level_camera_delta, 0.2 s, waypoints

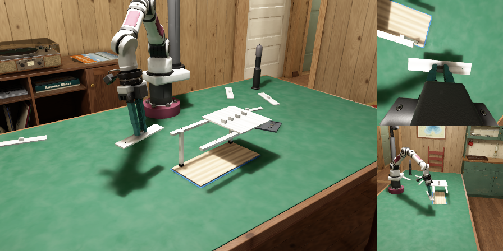R -141 414 886, 13 98 -12, -57 -2 -82, 17. Camera 570, 0 41 91, 100 0 0

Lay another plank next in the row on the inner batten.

R545474514502469499483
